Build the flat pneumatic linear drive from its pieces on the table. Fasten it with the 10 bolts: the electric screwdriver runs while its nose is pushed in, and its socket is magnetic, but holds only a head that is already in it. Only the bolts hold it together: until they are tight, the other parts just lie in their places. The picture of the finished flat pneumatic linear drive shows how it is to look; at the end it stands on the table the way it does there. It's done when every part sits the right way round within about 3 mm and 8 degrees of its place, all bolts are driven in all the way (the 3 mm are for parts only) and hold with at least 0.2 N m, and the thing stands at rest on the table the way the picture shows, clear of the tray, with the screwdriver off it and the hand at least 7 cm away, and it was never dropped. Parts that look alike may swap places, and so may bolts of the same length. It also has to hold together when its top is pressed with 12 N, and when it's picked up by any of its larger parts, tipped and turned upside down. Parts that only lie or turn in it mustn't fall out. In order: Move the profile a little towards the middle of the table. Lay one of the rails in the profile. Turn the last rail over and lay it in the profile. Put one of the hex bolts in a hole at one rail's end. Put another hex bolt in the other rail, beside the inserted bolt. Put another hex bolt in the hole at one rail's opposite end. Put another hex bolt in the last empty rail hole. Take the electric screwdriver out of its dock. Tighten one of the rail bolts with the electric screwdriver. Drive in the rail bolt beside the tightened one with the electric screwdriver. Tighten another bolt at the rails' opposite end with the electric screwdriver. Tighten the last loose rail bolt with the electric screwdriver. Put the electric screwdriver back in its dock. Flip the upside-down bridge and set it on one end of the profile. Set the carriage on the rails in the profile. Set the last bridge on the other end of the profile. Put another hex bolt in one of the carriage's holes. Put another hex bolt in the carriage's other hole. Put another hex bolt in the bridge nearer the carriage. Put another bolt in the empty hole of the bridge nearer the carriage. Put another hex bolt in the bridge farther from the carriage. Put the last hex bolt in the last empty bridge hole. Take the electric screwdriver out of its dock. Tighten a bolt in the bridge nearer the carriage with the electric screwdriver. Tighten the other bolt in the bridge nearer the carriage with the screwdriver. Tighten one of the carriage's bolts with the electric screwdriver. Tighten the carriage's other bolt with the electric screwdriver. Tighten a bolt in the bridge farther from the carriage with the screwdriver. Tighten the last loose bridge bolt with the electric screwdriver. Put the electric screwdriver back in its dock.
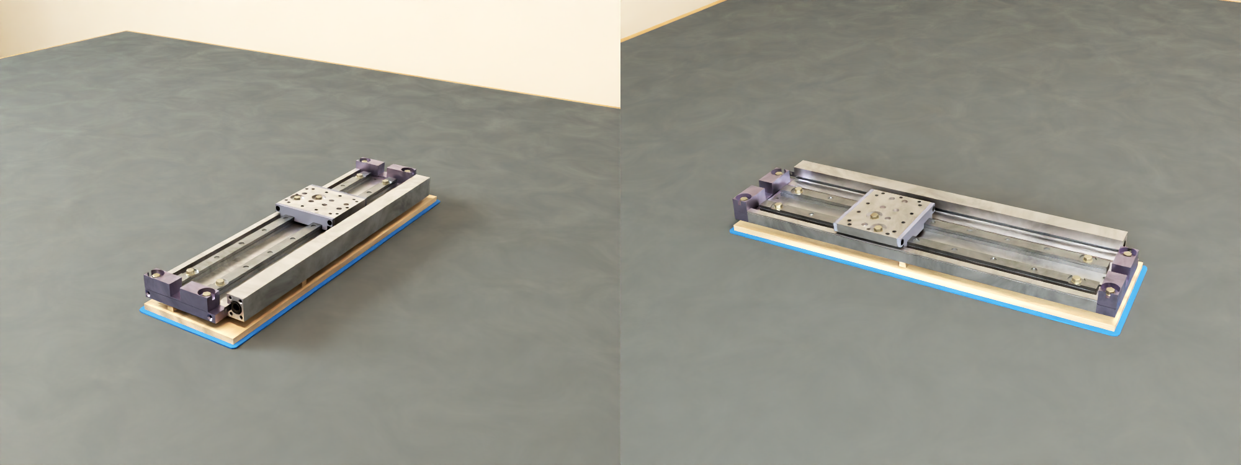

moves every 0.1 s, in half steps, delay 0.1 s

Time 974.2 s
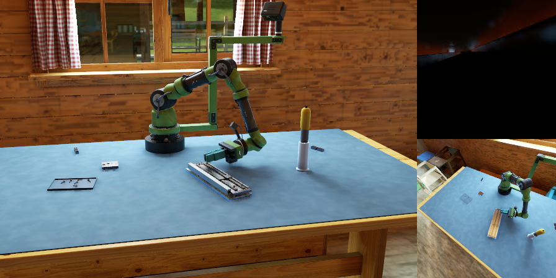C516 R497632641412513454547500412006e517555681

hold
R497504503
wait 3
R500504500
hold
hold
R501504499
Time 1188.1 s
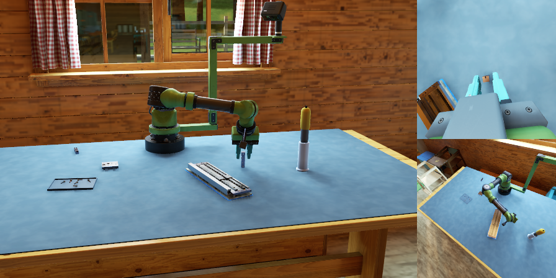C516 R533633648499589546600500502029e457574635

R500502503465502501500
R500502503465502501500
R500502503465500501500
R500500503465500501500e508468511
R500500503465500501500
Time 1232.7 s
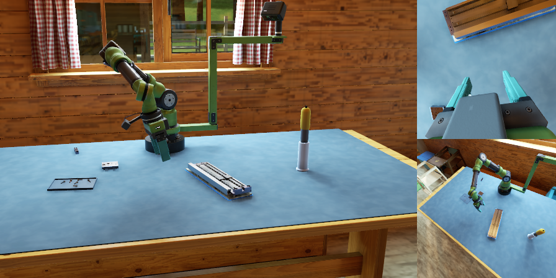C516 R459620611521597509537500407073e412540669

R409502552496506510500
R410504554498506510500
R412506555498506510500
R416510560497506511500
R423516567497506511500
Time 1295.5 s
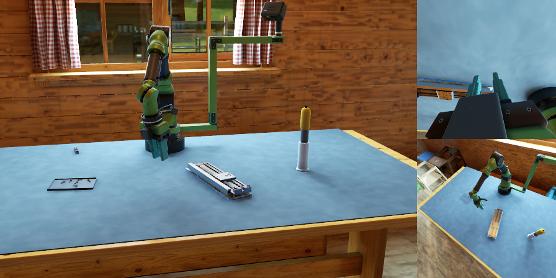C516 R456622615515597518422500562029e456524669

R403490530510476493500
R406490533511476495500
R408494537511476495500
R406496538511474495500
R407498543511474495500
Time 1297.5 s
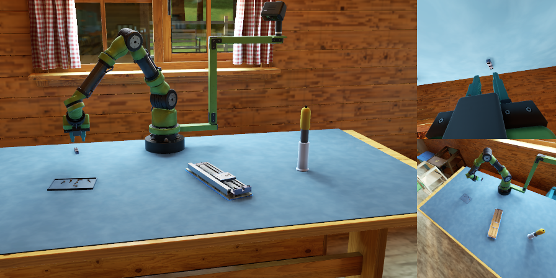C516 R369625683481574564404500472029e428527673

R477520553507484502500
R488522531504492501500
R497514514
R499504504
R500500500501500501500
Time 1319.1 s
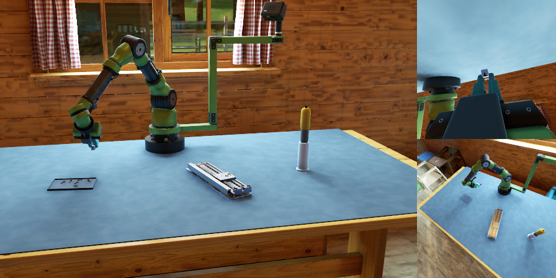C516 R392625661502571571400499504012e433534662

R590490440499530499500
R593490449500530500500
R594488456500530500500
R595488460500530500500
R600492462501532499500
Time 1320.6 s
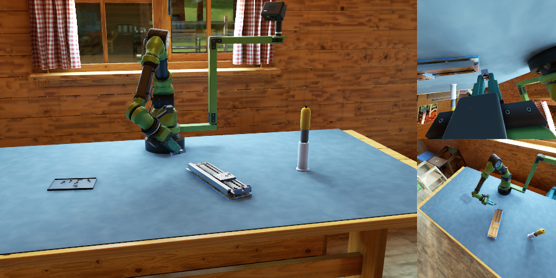C516 R474624641555570544438500578012e456526666

R568520515500524500500
R545522509500516500500
R525520506
R510510504500502500500
hold
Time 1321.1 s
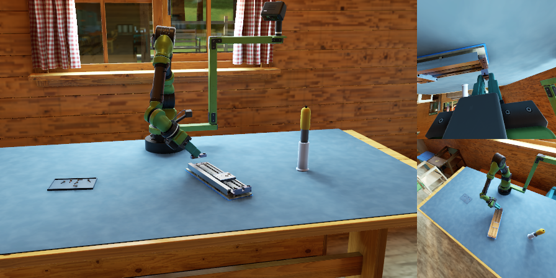C516 R490630645562571534453499588012e461525669

R499500499
hold
hold
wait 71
R500506500
R500516500499500499500
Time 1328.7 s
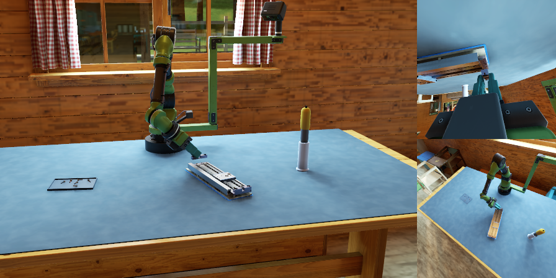C516 R490630645562571533453500588012e461525669

R500520500
R500518500
R501512499
R501508499
hold
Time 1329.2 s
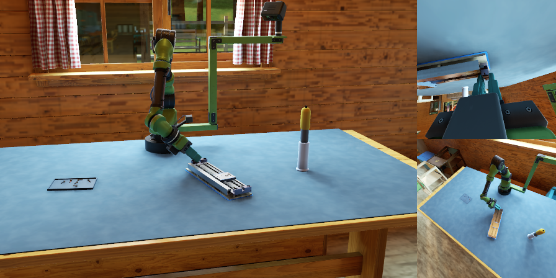C516 R490634645563570533453500588012e461527665

R500504500
R500506500
hold
R500504500
hold
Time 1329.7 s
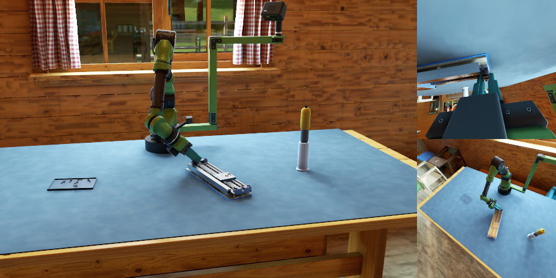C516 R490635645563570533453500588012e461528665

hold
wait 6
R501502499500500500514
R501502499500500500508
hold
hold
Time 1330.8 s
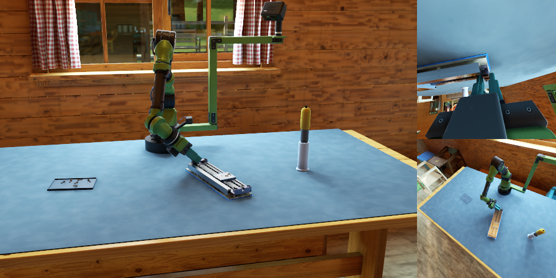C516 R490635645563570534453500588022e461528664

hold
hold
R500500500
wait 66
R500500500500500500480
hold
hold
hold
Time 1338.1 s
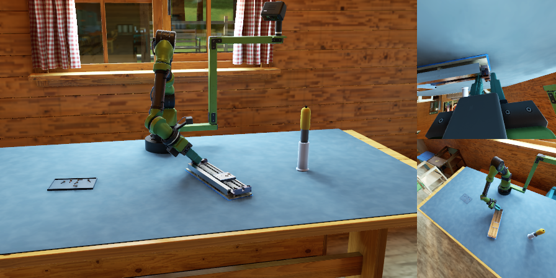C516 R491636645563570533453500588020e461528664

hold
hold
hold
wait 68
R500500500499500501500
R501498501496500507500
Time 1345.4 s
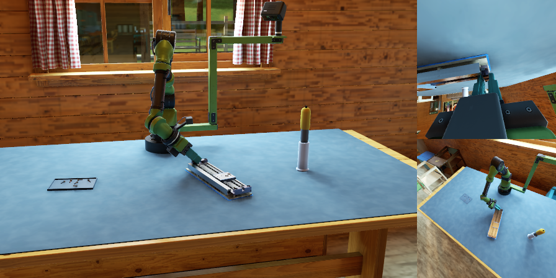C516 R490636645563570533453500588012e461528664

R501496501494500508500
R500498503
R499500504
R499502501
R500504500
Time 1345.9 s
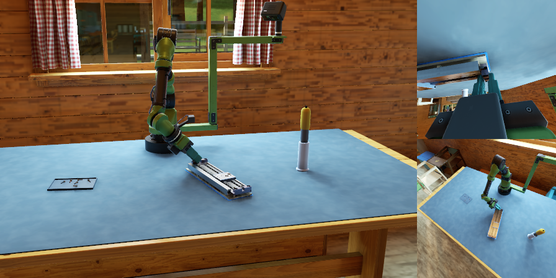C516 R491635646560574531453501588012e462526667

R501504499
R501502499
R501502499
hold
R501504499
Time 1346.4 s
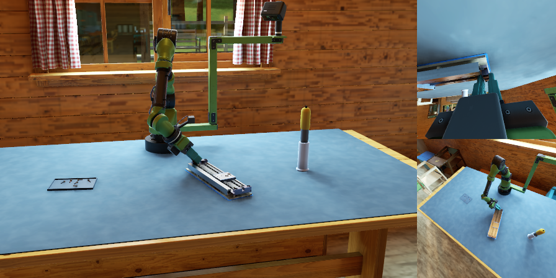C516 R491636645560573532453501588012e462527666

hold
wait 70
R501504499500502500515
R501504499500502500508
hold
hold
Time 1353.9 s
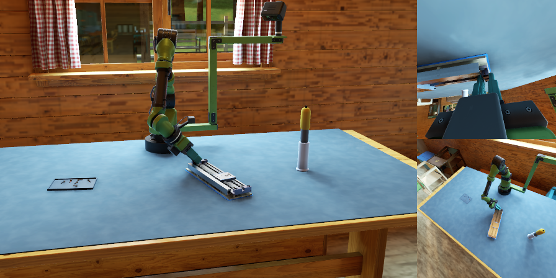C516 R491636645560573532453501588013e463527666

hold
hold
hold
hold
hold
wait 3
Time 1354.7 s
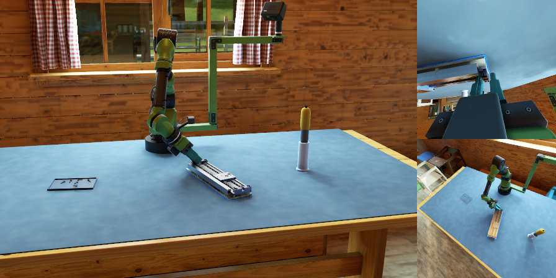C516 R490636646560573532453500588018e462527666

hold
hold
hold
hold
hold
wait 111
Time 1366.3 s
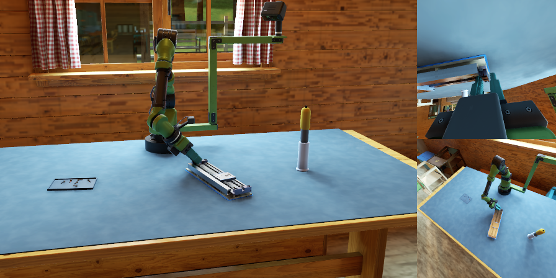C516 R490636646560573532453500588019e462527666

hold
hold
hold
hold
hold
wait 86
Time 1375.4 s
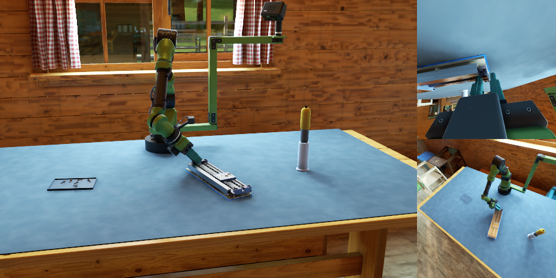C516 R490636646560573532453500588019e462527666

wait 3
R502500493497500500500
R495488489496498501500
R483472483497494503511
R458466477496486507500
R431468467491478511500
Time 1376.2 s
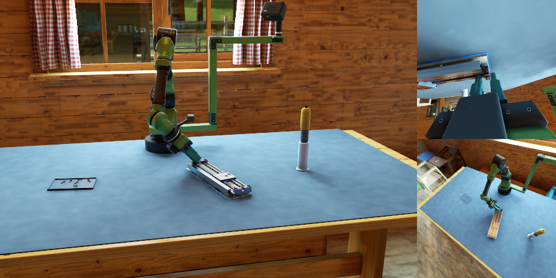C516 R489633644558574533451500587020e462526668

R414474461490474513500
R410482459491472514500
R409488461491470514500
R407490459490470513500
R404494459489470511500
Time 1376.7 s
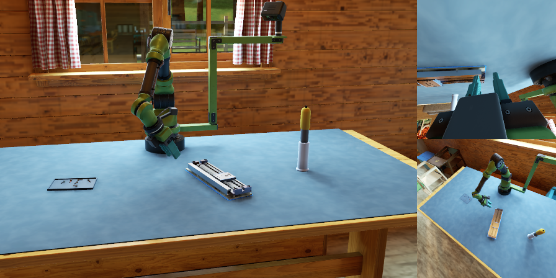C516 R467627633540583538431501572030e458526667

R403498460489472511500
R403502466487472510500
R403502472487472510500
R403506477487472510500
R401510482486474508500
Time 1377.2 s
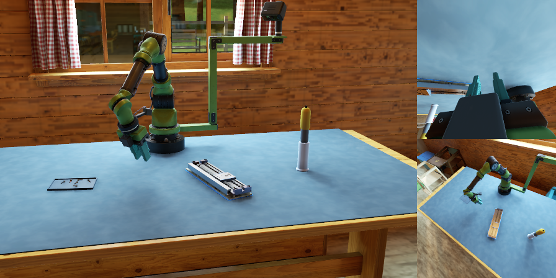C516 R440626622522591536414500551030e451530661

R398510484484474507500
R397510486484474507500
R398514490486474505500
R401516496486476505500
R402518494486476505500
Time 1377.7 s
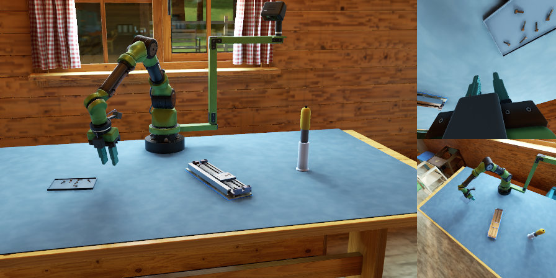C516 R412629617509596527404501528030e442534659

R404518490487476504500
R410518490487478504500
R417516492489480503500
R439518492490486501500
R465520495493492501500
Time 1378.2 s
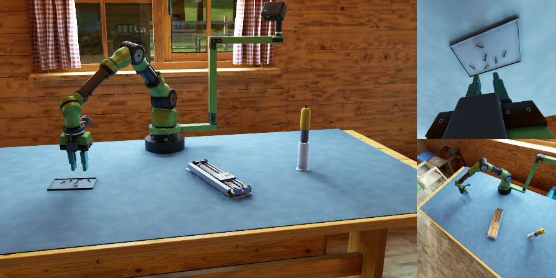C516 R387634615501599517400500507030e430539657

R484514498496496501500
hold
hold
hold
R500500500
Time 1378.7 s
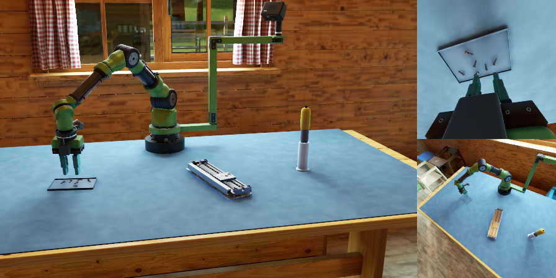C516 R382637614500599514400500503030e426541657

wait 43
R500500500500500500481
R500502500
R500508500500502500500
R499512499500504500500
R497514500500504500500
R497516500
R499516499
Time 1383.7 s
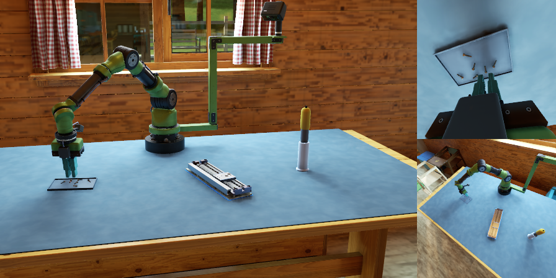C516 R382639614501599514400500505011e426542656

R500514497
R500510497
R501508499
R500506500
R500506500
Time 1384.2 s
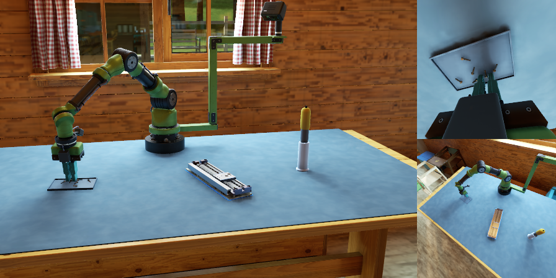C516 R382642613501599513400500505011e425544655

R499504499500500500489
Re504506493
hold
R500504500500500500500
hold
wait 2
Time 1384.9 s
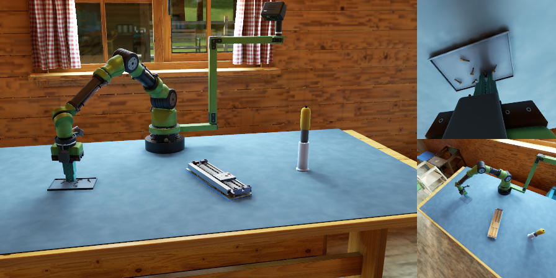C516 R381642613500599514400500505006e426545654

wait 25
R510492502503502500500
R520474503506504500500
R541464505513508499500
R572466502520514497500
R593472501524520496500
R605474501527522496500
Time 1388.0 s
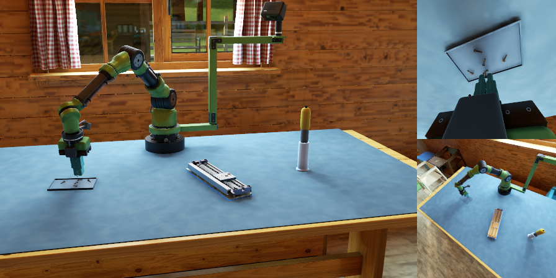C516 R391636614502597522401499512006e432542654

R606476500528522495500
R603476497528522492500
R599474496528524489500
R596472496527524488500
R598476497526522489500
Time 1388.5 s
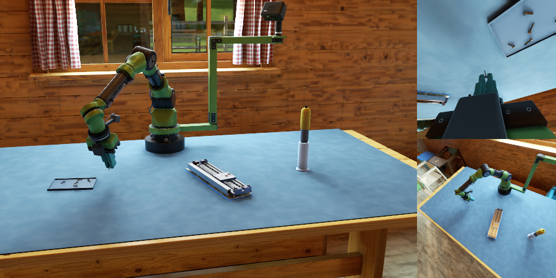C516 R416630615512590543405498530006e443543650

R600480497526522489500
R600486494526522486500
R601490492524522485500
R599492493524524485500
R598492494524524485500
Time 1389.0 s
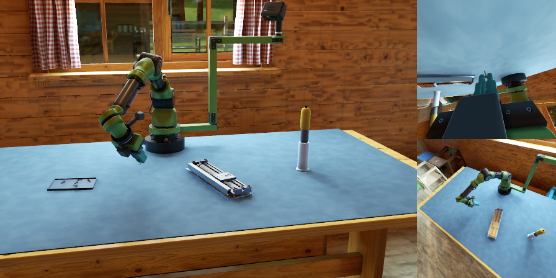C516 R446624614534573560414498551006e449548646

R598494494523524483500
R599498493521522482500
R599502493520522480500
R600504494520524480500e533522488
R602504493519524479500
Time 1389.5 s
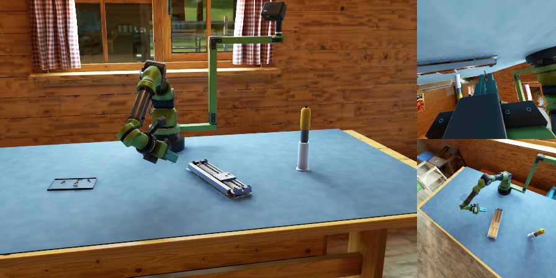C516 R474623613557552564427497568006e454554642

R603502489519524479500
R602502487517524478500
R601504489516524479500
R595506489513522479500
R589508486513522479500
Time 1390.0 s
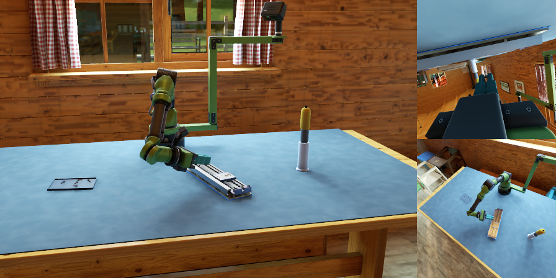C516 R502624611578527556443496582006e464560640

R569512488510518485500e538528496
R541520494504510490500
R520518497503506494500
R507508499
hold
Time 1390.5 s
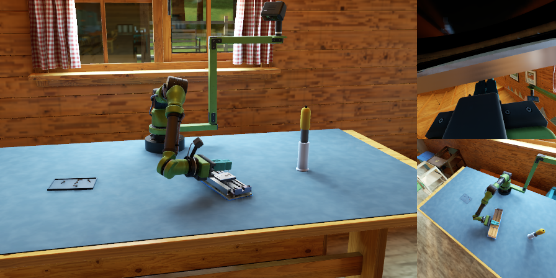C516 R518627610587513547453495588006e472567639

hold
hold
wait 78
R500504500497500500500
R501508501496500501500
R501512501
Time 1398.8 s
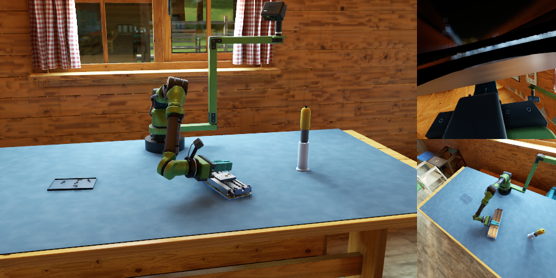C516 R518628609588513547453496588006e472567639

R500510500
R500508500
R500508500
R499508501
R499506501
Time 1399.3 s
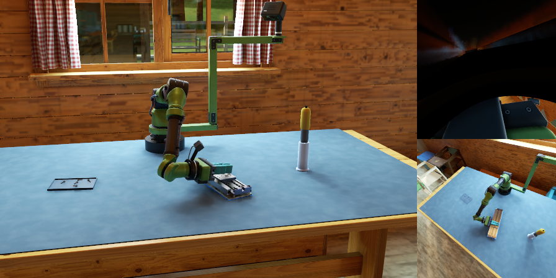C516 R519631610587514547453496588006e472569638

R500504500
R500506500
hold
hold
R501508501499500501500
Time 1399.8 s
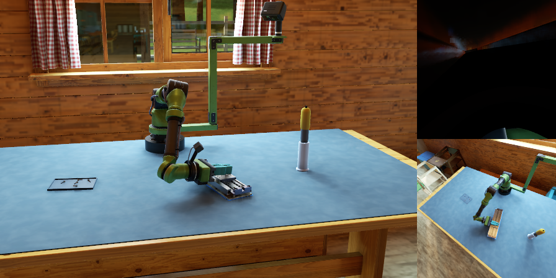C516 R518631610588513547453496588006e472569638

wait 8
R499506501
R499504501
hold
R499504504
hold
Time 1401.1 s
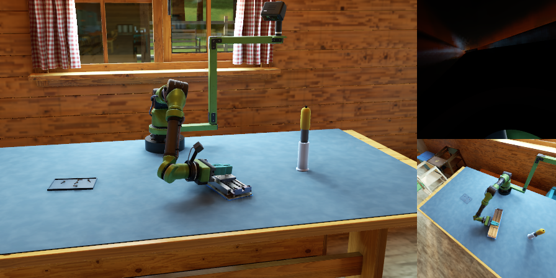C516 R519631610588513546454497589006e472569638

hold
hold
R499502499
hold
hold
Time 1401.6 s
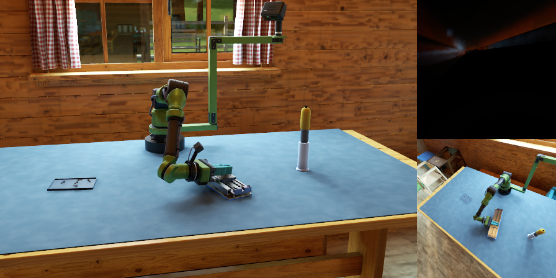C516 R518632610587513547453497588006e472569638

R499500499
R497500497
R500500497
hold
R500500497
hold
R501500499
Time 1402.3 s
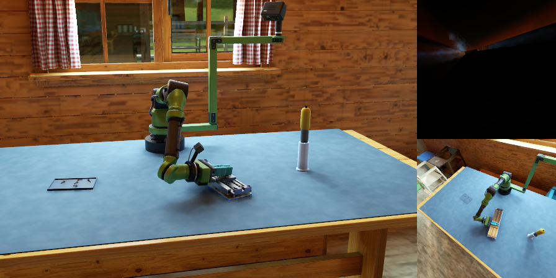C516 R519632610587513547453496588006e472570638

hold
hold
R503498500
hold
R501498501
hold
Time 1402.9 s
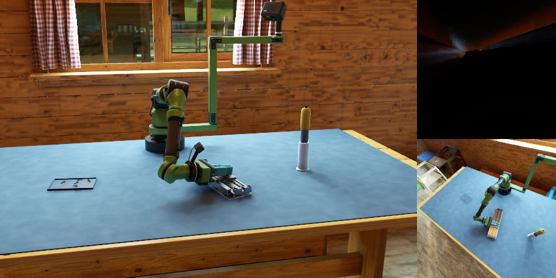C516 R519632610587514547453497588006e472570638

R503500503
hold
R501500501
R500500503
R499500501
R497502500
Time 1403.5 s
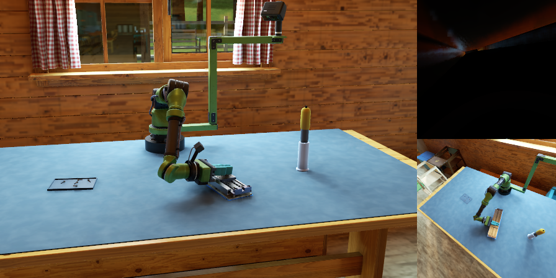C516 R519632610587514546454497588006e472569638

hold
hold
R501502499
hold
R501504499
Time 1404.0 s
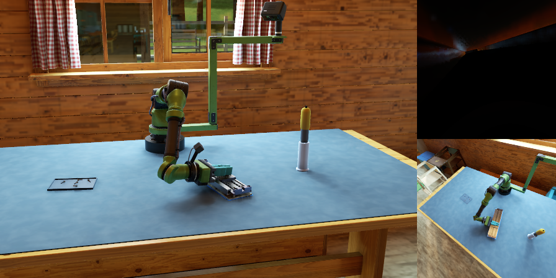C516 R519632610587514547453497588006e472570638

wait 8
R501500501500500500514
R501500501500500500508
hold
hold
hold
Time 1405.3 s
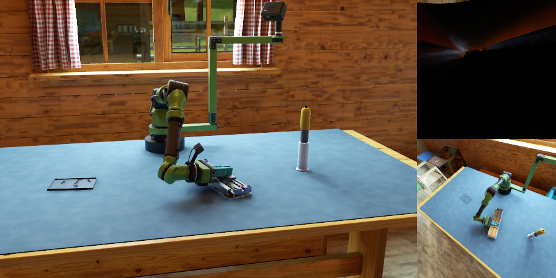C516 R519633610587514547453497588006e472570638

hold
hold
hold
hold
hold
